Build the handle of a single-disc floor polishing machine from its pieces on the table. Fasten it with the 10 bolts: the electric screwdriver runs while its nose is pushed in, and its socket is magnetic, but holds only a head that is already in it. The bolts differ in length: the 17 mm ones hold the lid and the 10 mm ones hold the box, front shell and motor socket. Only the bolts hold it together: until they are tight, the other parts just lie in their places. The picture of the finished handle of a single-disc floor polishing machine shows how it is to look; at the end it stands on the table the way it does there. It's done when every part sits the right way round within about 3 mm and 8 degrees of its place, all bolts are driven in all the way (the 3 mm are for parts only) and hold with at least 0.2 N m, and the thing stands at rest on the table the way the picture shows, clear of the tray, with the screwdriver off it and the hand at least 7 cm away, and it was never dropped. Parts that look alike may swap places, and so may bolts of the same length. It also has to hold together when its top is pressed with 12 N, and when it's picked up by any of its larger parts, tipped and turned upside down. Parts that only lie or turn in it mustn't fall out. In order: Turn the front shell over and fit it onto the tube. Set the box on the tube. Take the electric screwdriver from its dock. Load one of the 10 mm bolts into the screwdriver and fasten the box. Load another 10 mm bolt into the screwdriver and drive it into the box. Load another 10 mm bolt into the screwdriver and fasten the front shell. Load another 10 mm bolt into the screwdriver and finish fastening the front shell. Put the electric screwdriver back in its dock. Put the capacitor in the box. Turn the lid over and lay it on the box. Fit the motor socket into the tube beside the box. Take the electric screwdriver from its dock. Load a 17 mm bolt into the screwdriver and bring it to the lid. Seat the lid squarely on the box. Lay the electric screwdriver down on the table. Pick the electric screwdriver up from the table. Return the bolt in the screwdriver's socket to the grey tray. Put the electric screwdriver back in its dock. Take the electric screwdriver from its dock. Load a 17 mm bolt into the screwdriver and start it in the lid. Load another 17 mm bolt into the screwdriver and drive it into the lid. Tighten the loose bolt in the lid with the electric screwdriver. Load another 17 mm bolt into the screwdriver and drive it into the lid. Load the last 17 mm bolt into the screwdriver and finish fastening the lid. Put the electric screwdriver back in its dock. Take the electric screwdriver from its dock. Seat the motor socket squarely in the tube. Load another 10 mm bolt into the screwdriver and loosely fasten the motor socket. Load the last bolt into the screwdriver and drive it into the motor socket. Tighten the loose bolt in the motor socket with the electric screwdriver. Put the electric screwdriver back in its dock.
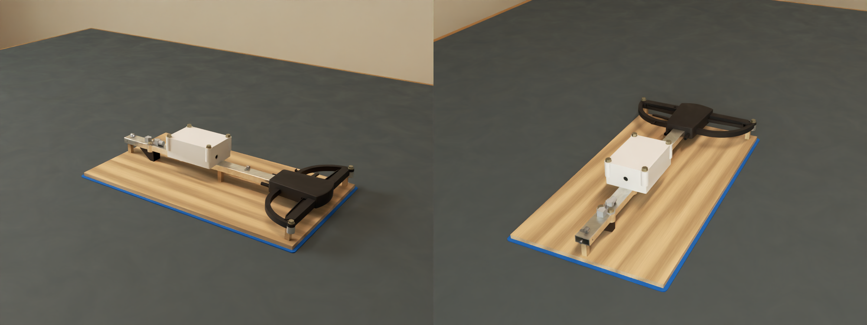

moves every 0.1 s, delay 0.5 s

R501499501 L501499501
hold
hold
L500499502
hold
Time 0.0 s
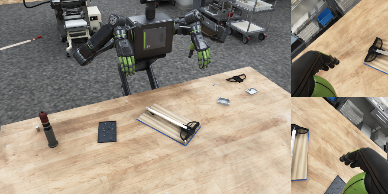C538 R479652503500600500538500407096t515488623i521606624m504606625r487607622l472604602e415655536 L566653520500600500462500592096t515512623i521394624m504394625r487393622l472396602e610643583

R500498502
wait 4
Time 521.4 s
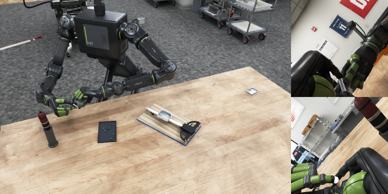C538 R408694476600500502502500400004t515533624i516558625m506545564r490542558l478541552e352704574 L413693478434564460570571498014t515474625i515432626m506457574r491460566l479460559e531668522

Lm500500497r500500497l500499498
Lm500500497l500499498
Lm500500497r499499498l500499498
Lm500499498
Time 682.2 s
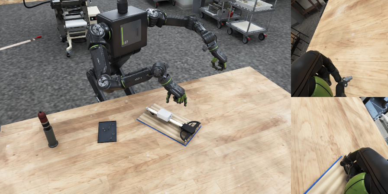C538 R541704495502600498595498468057t515498625i515596626m506543574r490541566l478539559e443682508 L618702575500600500415500553000t518463606i519445608m507456565r490458558l479459552e582655662

B490466444
B492474457
B495484474
B499492490
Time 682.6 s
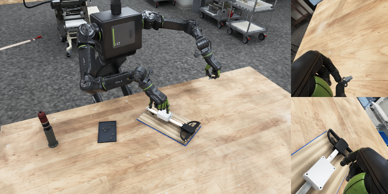C538 R507704477502600498588498453057t515498625i515596626m506543574r490541566l478539559e410682506 L595702544501600500424500566000t518463606i519445608m507456565r490458558l479459552e573655634

B501490499
B501479501
B501465501
B502452500
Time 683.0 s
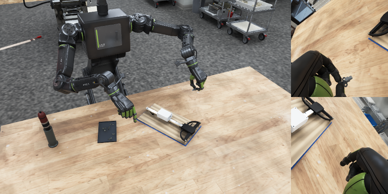C538 R470704466502600498580497440057t515498625i515596626m506543574r490541566l478539559e385682508 L568701518501600501436500576000t518463606i519445608m507456565r490458558l479459552e564655614

B503443499
B503438499
B503437500
B502439500
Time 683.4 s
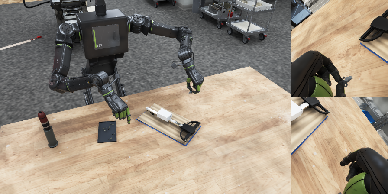C538 R468704464500600497580498440057t515498625i515596626m506543574r490541566l478539559e377682505 L566703516500600500436500576000t518463606i519445608m507456565r490458558l479459552e556655610

B502443500
B502450499
B502460499
B501472499
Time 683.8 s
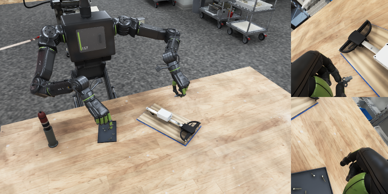C538 R440704451501600498580497440057t515498625i515596626m506543574r490541566l478539559e354682494 L538702503501600500436500577000t518463606i519445608m507456565r490458558l479459552e533655599

B500486500
hold
hold
hold
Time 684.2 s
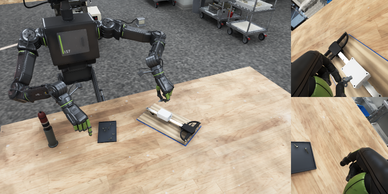C538 R421704443502600498580497440057t515498625i515596626m506543574r490541566l478539559e334682485 L519701495501600500436500577000t518463606i519445608m507456565r490458558l479459552e513655590

hold
L496498499500500500500
hold
hold
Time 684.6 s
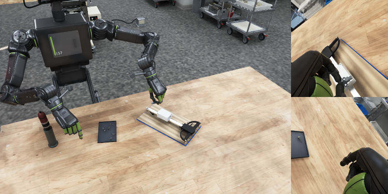C538 R417704441501600498580497440057t515498625i515596626m506543574r490541566l478539559e331682483 L515702493501600500436500577000t518463606i519445608m507456565r490458558l479459552e510655588

hold
hold
L499498500
hold
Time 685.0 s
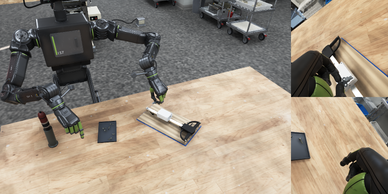C538 R417704441501600498580498440057t515498625i515596626m506543574r490541566l478539559e331682483 L515702493500600500436500577000t518463606i519445608m507456565r490458558l479459552e510655588

hold
L498499501
hold
hold
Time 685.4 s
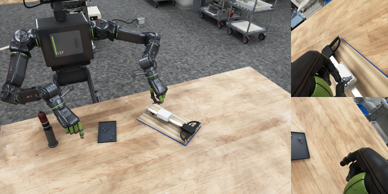C538 R417704441501600498580498440057t515498625i515596626m506543574r490541566l478539559e331682483 L515702493500600500436500577000t518463606i519445608m507456565r490458558l479459552e510655588

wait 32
Lt501497498
hold
hold
hold
hold
hold
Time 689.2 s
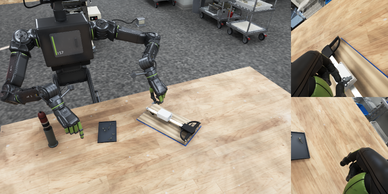C538 R417704441501600497580498440057t515498625i515596626m506543574r490541566l478539559e331682483 L515702493500600500436500577000t518463606i519446608m507456565r490458558l479459552e510655588

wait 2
Lt500497499
L498495500500498501500
L495490500501494504500
L490482500503488508500i501504498
L485475499505481512500
L482471499507475513500
L481470500508472513500
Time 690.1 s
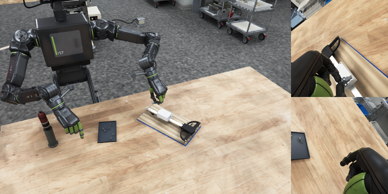C538 R417704441501600497580498440057t515498625i515596626m506543574r490541566l478539559e331682483 L515702493500600500436500577000t518463606i519446608m507456565r490458558l479459552e510655588

L482473502508469511500
L485478503509468508500e493490469
L488484504509467505500e494484473
L492491506509466501500e495479477
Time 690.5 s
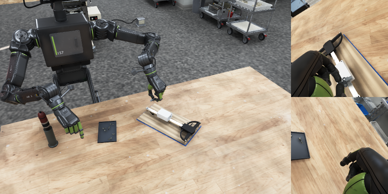C538 R417704441501600497580498440057t515498625i515596626m506543574r490541566l478539559e331682483 L510694493486599503421487560000t518463606i519446608m507456565r490458558l479459552e509654580

L495500507509467497500e495480481
L498509508509467494500e494481483
Re500499500 L502518509508467491500e494484485
L505527509506469487500e494490485
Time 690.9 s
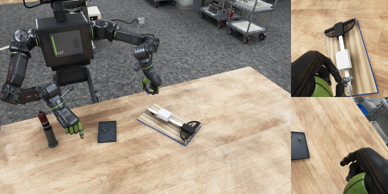C538 R417704441501600497580498440057t515498625i515596626m506543574r490541566l478539559e331682483 L502683493468595504406468511000t518463606i519446608m507456565r490458558l479459552e507650568

L507535509505471485500e493498484
L508537507504473485500e491498481
L509543507503477485500e489501480
Re501498501 L507541505502481487500e489505481
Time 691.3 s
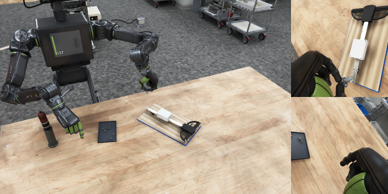C538 R417703441501600497580497440057t515498625i515596626m506543574r490541566l478539559e331681484 L502686496473596501409475467000t518463606i519446608m507456565r490458558l479459552e505641561

L504538505501487490500
L502533504501492494500
L502520502500496497500
L500513501
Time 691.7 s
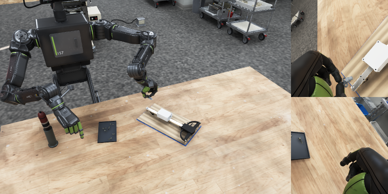C538 R417704441501600498580498440057t515498625i515596626m506543574r490541566l478539559e331682483 L506702499493600501428496431000t518463606i519446608m507456565r490458558l479459552e502641554

L500506500t501496498
hold
hold
hold
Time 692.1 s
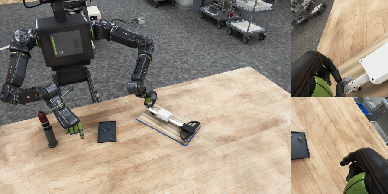C538 R417704441501600497580498440057t515498625i515596626m506543574r490541566l478539559e331682483 L509718501506600503441506419000t518463606i519446608m507456565r490458558l479459552e498647549

hold
hold
hold
hold
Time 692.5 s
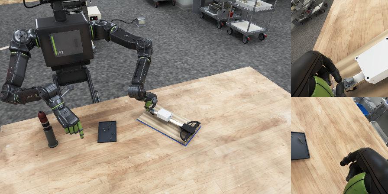C538 R417704441501600497580498440057t515498625i515596626m506543574r490541566l478539559e331682483 L509720501506600503441506419000t518463606i519446608m507456565r490458558l479459552e498648549

hold
L499499501
hold
hold
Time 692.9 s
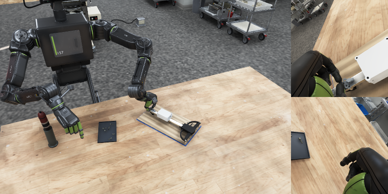C538 R417704441501600498580498440057t515498625i515596626m506543574r490541566l478539559e331682483 L509720500506600503441506419000t518463606i519446608m507456565r490458558l479459552e498648549

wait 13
L499498501499500500500
L499498501497500499500
L499497500496499499500
L499497500494498499500
L499497499492498499500
